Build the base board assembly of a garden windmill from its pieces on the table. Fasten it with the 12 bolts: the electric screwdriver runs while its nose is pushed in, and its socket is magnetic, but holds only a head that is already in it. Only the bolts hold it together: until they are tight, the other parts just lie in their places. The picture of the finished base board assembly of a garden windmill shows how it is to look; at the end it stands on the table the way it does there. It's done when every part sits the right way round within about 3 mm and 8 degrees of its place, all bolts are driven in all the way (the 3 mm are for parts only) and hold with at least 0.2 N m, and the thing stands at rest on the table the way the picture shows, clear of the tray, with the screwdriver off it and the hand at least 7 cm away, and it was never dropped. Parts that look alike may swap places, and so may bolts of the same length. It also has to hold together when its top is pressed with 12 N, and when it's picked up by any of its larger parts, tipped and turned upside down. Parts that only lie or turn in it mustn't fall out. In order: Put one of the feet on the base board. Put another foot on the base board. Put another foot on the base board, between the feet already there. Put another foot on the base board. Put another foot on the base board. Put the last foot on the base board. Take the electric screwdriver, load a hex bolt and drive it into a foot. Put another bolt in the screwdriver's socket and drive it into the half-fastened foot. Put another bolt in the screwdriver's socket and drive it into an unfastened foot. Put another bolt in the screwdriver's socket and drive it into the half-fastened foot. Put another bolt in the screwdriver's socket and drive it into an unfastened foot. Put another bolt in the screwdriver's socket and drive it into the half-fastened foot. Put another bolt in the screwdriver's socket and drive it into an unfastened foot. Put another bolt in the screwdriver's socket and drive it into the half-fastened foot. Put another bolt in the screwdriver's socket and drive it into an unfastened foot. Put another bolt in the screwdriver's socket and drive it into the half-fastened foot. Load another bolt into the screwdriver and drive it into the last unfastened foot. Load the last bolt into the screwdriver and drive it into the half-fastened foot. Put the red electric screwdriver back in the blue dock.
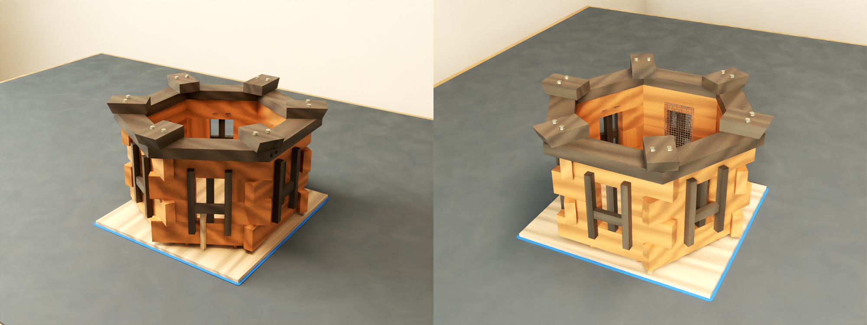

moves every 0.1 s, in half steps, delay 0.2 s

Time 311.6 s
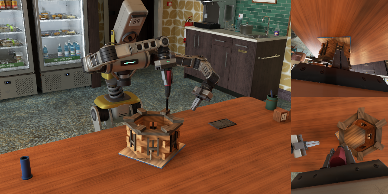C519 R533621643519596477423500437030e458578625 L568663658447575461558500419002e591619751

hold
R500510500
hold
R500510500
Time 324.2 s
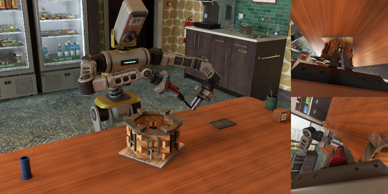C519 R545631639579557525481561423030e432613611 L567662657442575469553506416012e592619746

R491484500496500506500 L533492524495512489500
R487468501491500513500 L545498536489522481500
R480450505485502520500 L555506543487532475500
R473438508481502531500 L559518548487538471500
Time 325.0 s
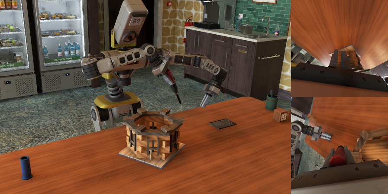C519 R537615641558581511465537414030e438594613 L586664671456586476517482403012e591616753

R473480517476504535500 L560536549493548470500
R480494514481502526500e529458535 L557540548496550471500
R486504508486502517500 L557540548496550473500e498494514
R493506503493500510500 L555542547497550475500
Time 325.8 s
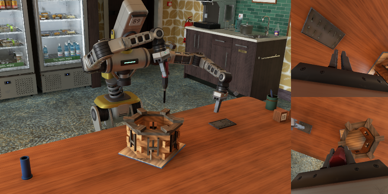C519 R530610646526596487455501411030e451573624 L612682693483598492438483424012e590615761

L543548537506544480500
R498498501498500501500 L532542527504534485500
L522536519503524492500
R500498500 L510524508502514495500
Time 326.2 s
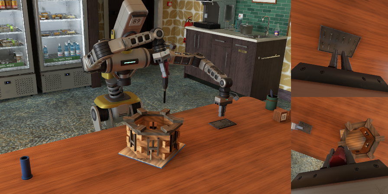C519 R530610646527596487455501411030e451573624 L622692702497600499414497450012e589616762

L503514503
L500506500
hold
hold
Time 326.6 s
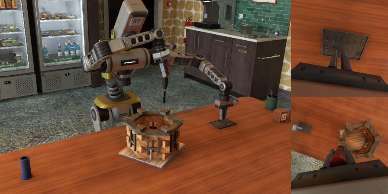C519 R530610646526596486455500411030e451573624 L625697703500600500409500457012e589618762

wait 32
L500502500
R500504500 L500508500
R500510500 L500516500
R498512501 L500518500
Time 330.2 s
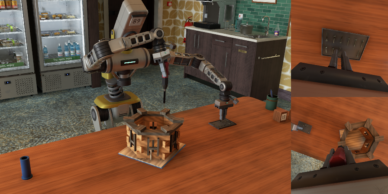C519 R530610646526596486455500411030e451573624 L625697703500600500410500457012e589618762

R498510501 L500518500
R500508500 L500514500
R500506500 L500510500
R500504500500506500500 L500508500
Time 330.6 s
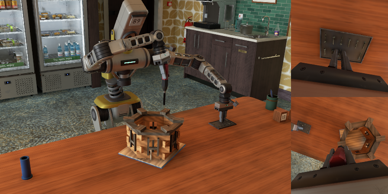C519 R530613646526596487455500411030e451574623 L625701703500600500410500457012e589619760

R499502498500514500500 L500508500
R497500499500516500500
R497500499500516500500
R500500500500516500500
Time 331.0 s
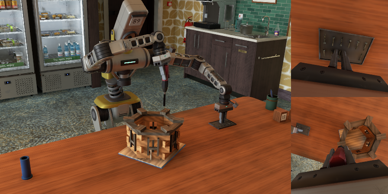C519 R530614645525596485449500414030e452575623 L625703703500600500410500457012e589620760

R502500499500516500500
R502500499500514500500
R501498502500514500500
R499498503500516500500
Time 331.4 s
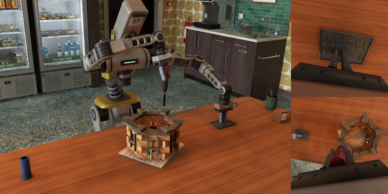C519 R529615645523596482439500421030e452574624 L625703703500600500410500457012e589620760

R496498502500516500500
R497498497500516500500
R498500496500516500500
R499500498501514502500
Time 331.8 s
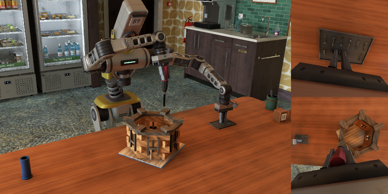C519 R529615645521595479430500429030e453572625 L625703703500600500410500457012e589620760

R500502500501512502500
R501500502500508500500
hold
R500498500
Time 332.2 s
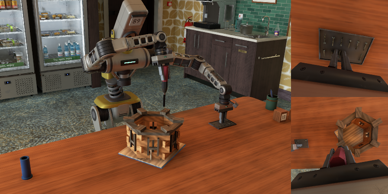C519 R529615645519596477423500436030e454572626 L625703703500600500410500457012e589620760

hold
hold
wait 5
R501500502 L500502500500500500488
R501508502
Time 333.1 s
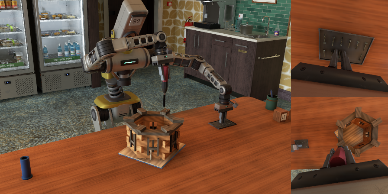C519 R529615645519596477423500437030e454572626 L625703703500600500410500457012e589620760

R500516500
R500514500
R500508500
R500506500
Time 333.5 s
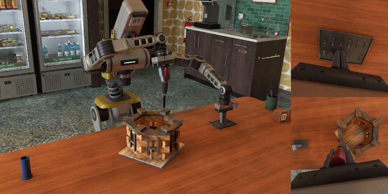C519 R529617645519596477423500437030e455573626 L625703703500600500410500457002e589620760

R498508501
R498512501
R500516500
hold
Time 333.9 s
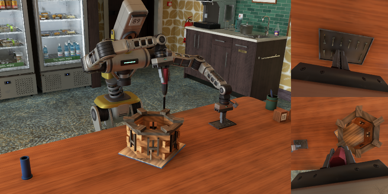C519 R529619645519595477423500437030e454573625 L625703703500600500410500457002e589620760

hold
hold
hold
hold
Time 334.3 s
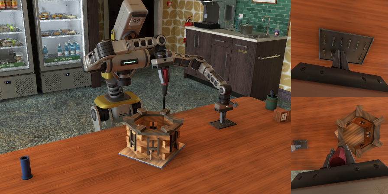C519 R529620645519595477423500437030e454574625 L625703703500600500410500457002e589620760

hold
hold
L500498500
L500490500
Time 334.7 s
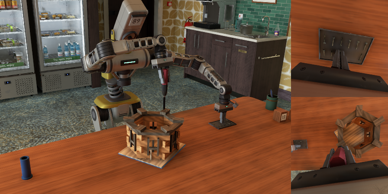C519 R529620645519595477423500437030e454574625 L625703703500600500410500457002e589620760

R500510500 L497478497498496501500
L492468493497492503500
L482462484497482508500
L471458476496470511500
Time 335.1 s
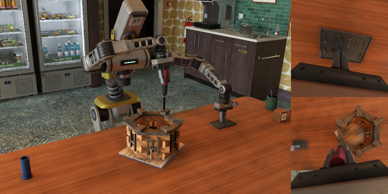C519 R529620645519595477423500437030e455574625 L624700703500600499410500456002e589619761

L460456466494460516500
L450456459493454519500
R502510499 L445460453494450520500
L443464452495450522500
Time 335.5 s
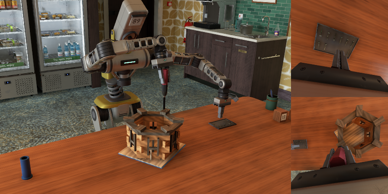C519 R529620645519595477423500437030e454574625 L618691698492600495422491438002e589617762

L442466450496450524500
R500510500 L443468452497450528500e505494491
L443468452500450529500
L443468452502450528500
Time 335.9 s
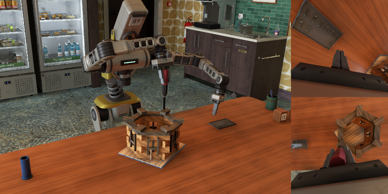C519 R529620645519596477423500437030e455574625 L605683688480597486453478414002e590617761

L441470452502452528500
L441470452504452529500
L440470451508452532500
R500510500 L440470451509454533500
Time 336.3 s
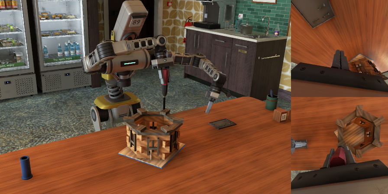C519 R529620645519596477423500437030e455575625 L592676677467591476494473404002e590616759

L443470452509456533500
L443470453509458533500
L450472457510462531500
R500510500 L457478463510468526500
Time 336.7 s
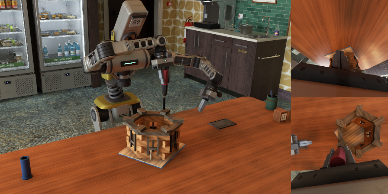C519 R529620645519595477423500437030e455575625 L579669667455584469533483407002e591618755

L470484474507478519500
L482490484503488512500
L492496493
R500510500 L499498498501498502500
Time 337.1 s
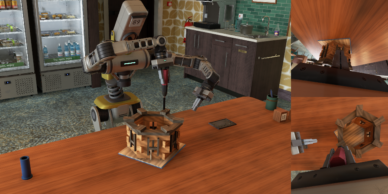C519 R529620645519595477423500437030e455575625 L569664659448577462556498417002e591619751

hold
hold
L500502500
R502510499
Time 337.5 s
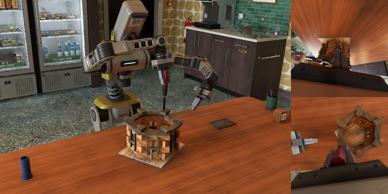C519 R529620645519595477423500437030e455575625 L568663658447575462559500419002e591619751

hold
hold
R500510500
hold
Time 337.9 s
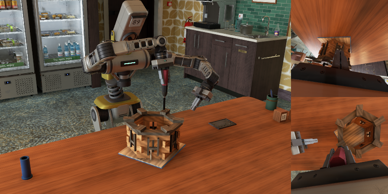C519 R529621645519596477423500437030e455575625 L568663658447576462559500419002e591619751

hold
hold
R500510500
hold
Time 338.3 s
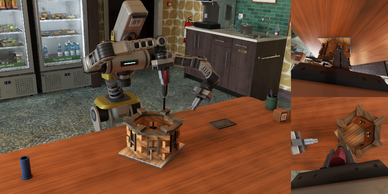C519 R529621645519596477423500437030e455575625 L568663658447576462559500419002e591619751

hold
hold
hold
hold
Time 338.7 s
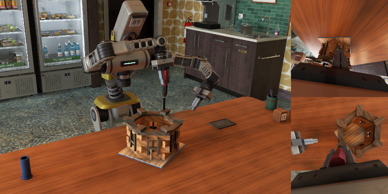C519 R529621645519595477423500437030e455575625 L568663658447576462559500419002e591619751

R500510500
hold
hold
hold
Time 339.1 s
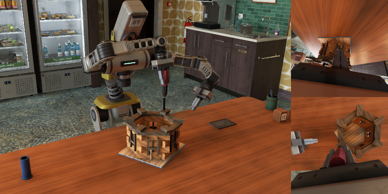C519 R529621645519595477423500437030e455575625 L568663658447576462559500419002e591619751

hold
R500510500
hold
hold
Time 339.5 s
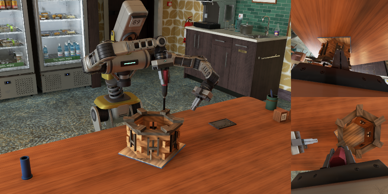C519 R529621645519595477423500437030e455575625 L568663658447576462559500419002e591619751

R500510500
hold
Re502496499
hold
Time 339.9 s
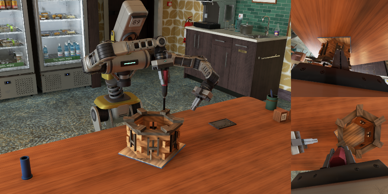C519 R529621645519595477423500436030e455575625 L568663658447576462559500419002e591619751

hold
hold
hold
hold
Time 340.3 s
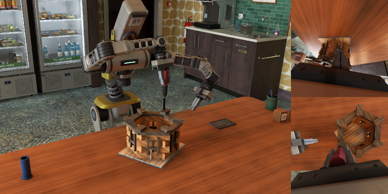C519 R529621645519595477423500437030e455574625 L568663658447576462559500419002e591618751

R500506500
R500502500
R500494500
R502484499504502498500
R505480496507504492500
R509472491512506483500
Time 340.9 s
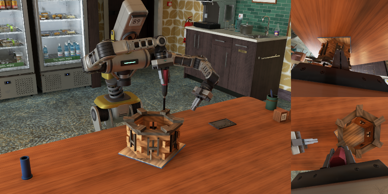C519 R529620645519596477423500437030e454574625 L568663658447576462559500419002e591618751

R513482485520512476500
R519496480528514470500
R523510478532516465500
R525520478533516463500
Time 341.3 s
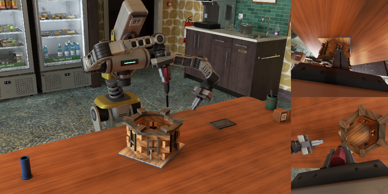C519 R531616643528595485420515442030e450575622 L568663658447576462559500419002e591618751

R527532481534516464500 L500500500
R526538486535516466500
R527540492530512473500
R525538497523508478500
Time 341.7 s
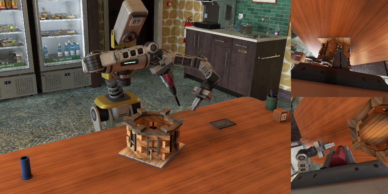C519 R537621638553585503423549460029e441588614 L568663658447576462559500419002e591618751

R523530503516506486500
R516522506508502494500
R511512506503500497500
R506508504
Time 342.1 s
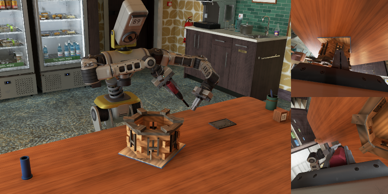C519 R542630637567573513430568476030e437601612 L568663658447576462559500419002e591618751

L500498500
hold
hold
hold
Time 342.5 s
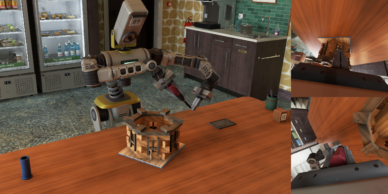C519 R544632638568572514431569477030e438602612 L568663658447576462558500419002e591618751

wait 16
L496498500
L495496498
L494496496
R500498500505506502500 L497496497499500498500
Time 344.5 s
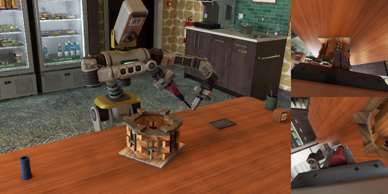C519 R544632638568572514431569477030e438602612 L568663658447576462559500419002e591618751

R500498500512514508500 L498496496497498499500
R498500501517520512500 L498498496497498499500
R499500503519522513500e511484504 L497500499497498499500
R498500501521522512500 L496498500497498499500
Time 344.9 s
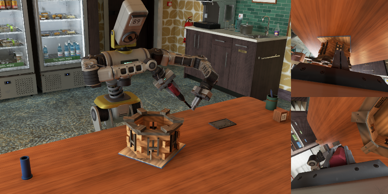C519 R544632638566574514428568484030e439601612 L567662657448576461559499419002e591618751

R497500503521522512500 L496496502497496499500
R499500503518524511500
R499502503518524511500 L500496500497498499500
R501502502512514508500 L499496498
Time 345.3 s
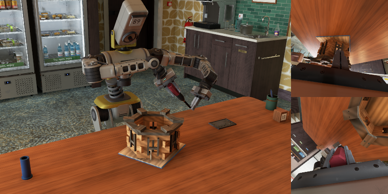C519 R543632638560579514420560506030e441599613 L567662657449576459561497421002e591618752

R501500502497496497500 L498498496
R503498501486482489500 L497498497501502502500
R503500501483476486500 L497498499502504504500
R503500501482476484500
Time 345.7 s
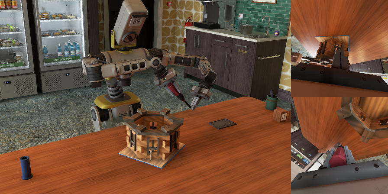C519 R543632638558580513419556516030e442598613 L567662657451576457562496421002e591617753

R503500501482476484500 L497498499501502502500
R503498501483476486500 L497498499503504501500
R503498501483476486500
R502500504482476484500 L497498499502502504500
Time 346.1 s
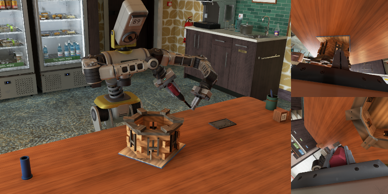C519 R544632638564576513424565494030e440600612 L567662657449576459560498420002e591618751

R502500504482476484500 L497498499502502504500
R501498502483476486500 L497498499501504502500
R503498501483476486500 L499498498501504502500
R501498502483478486500
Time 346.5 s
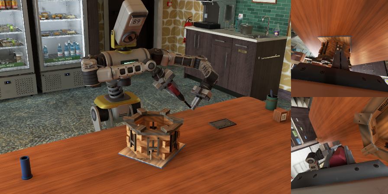C519 R544631638569571514435570471030e437602611 L567662657447576462559500419002e591618750

R501498502483478486500 L500500500503502501500
R501496502483476486500 L498500501503504503500
R501496502483476486500
R501496502483476486500 L500500500501502502500
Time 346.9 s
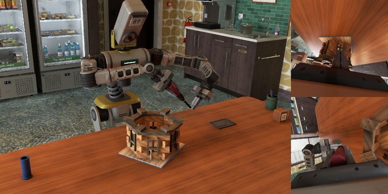C519 R544631638574565517449571451030e435605611 L567662657446576464557502418002e592618749

R501496502483476486500 L500500500501502502500
R501496502483476486500 L500500500503502501500
R499498503483478486500 L500500500503502501500
R499498503486482489500 L500498500501502502500
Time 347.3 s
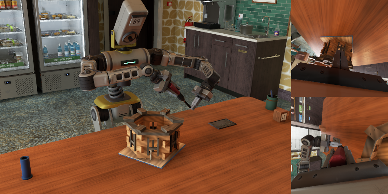C519 R545631638576561522466567433030e433608611 L567662657443575466555504417001e592619747

R499498503493490494500
L500500500
hold
hold
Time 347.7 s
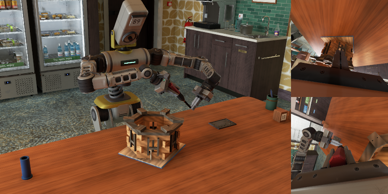C519 R545631639578557526480561423030e432611611 L567662657442575468554505416002e592619747

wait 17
L500500500500500500515
L500500500500500500510
hold
hold
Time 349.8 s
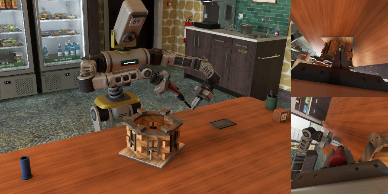C519 R545631639578557525480561423030e432611611 L567662657442575468554505416004e592619747

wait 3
L503494503
R497496499 L512490508499504498500
R493492499500500500500 L524488513497508493500
R486482498497500503500 L534492522494514487500
